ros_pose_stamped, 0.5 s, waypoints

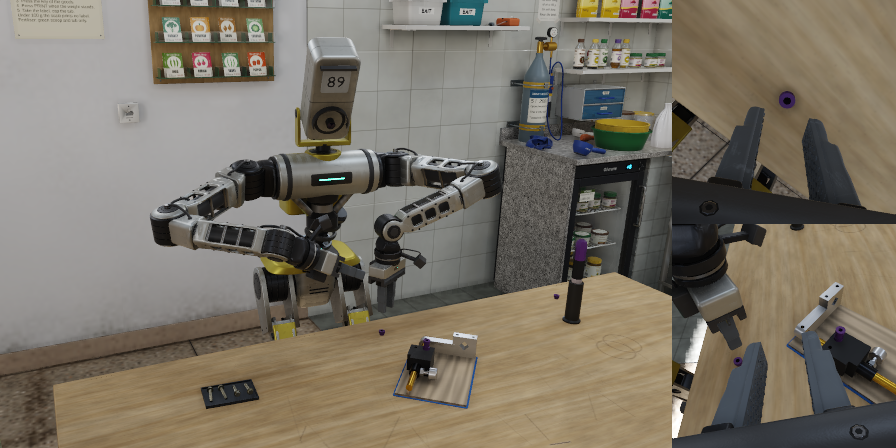R 435 -65 233, -8 89 -45, 98 16 14, 27. L 328 70 85, 0 0 -100, 58 -82 0, 30. Base. Camera 1696 -606 779, -89 35 -30, 36 93 1
right_pose: {position: {x: 0.4353, y: -0.0647, z: 0.2326}, orientation: {x: -0.524, y: -0.672, z: -0.381, w: 0.358}}
right_gripper: {position: 0.0272}
left_pose: {position: {x: 0.3278, y: 0.0700, z: 0.0849}, orientation: {x: 0.953, y: 0.302, z: 0.000, w: 0.001}}
left_gripper: {position: 0.0299}
base: {forward: 0.0000, left: 0.0000, turn_left: 0.000}

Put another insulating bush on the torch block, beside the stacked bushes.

right_pose: {position: {x: 0.4310, y: -0.0890, z: 0.2336}, orientation: {x: -0.543, y: -0.657, z: -0.392, w: 0.346}}
left_pose: {position: {x: 0.3306, y: 0.0510, z: 0.0858}, orientation: {x: 0.962, y: 0.274, z: 0.001, w: 0.002}}
base: {forward: 0.0000, left: 0.0000, turn_left: 0.090}
